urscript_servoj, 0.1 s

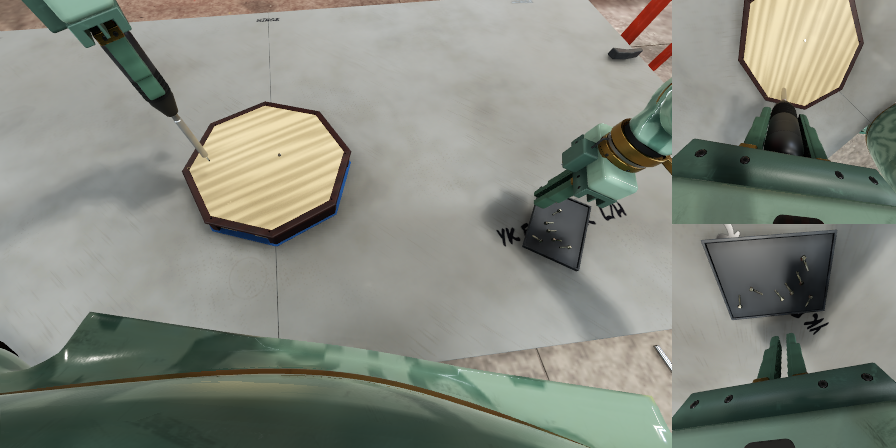R joints 96 68 -98 107 117 -84 -15, 474 -320 62, -1 19 -98, -98 21 5, 9. L joints 125 64 -99 113 -111 113 -37, 461 294 241, 0 -9 -100, -75 -66 6, 36. Torso joints 234. Base. Camera 173 8 486, 43 6 -90, 14 -99 0
servoj([1.6834, 1.1816, -1.7120, 1.8703, 2.0422, -1.4699, -0.2646]) # right
rq_move(233) # right
servoj([2.1847, 1.1118, -1.7324, 1.9704, -1.9288, 1.9757, -0.6406]) # left
rq_move(170) # left
set_torso([0.234])
set_base([0.000, 0.000, 0.0000])

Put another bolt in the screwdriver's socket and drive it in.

servoj([1.6663, 1.1788, -1.7232, 1.8464, 1.9774, -1.5154, -0.6321]) # right
servoj([2.2140, 1.1559, -1.7949, 1.9577, -2.0164, 2.0280, -0.7366]) # left
rq_move(221) # left
set_torso([0.236])
set_base([0.000, 0.000, -0.0004])
